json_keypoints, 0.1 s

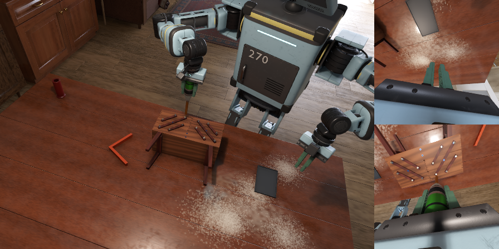R 409 -194 306, -1 -1 -100, 35 -94 1, 37. L 406 328 252, 34 -5 -94, 17 98 1, 12. Base. Camera 1142 270 1019, -59 -36 -73, -60 79 9
{"right": {"points": [410.1, -193.1, 425.8, 399.5, -167.2, 305.7, 419.4, -220.9, 306.0]}, "left": {"points": [365.5, 334.9, 365.0, 408.9, 344.2, 252.4, 403.4, 312.7, 252.2]}, "base": [0.0, 0.0, 0.000]}

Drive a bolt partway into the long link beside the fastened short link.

{"right": {"points": [417.1, -190.8, 421.0, 412.8, -182.5, 300.9, 419.8, -201.2, 301.0]}, "left": {"points": [365.4, 335.1, 364.9, 409.0, 344.3, 252.3, 403.4, 312.8, 252.1]}, "base": [0.0, -0.2, 0.000]}
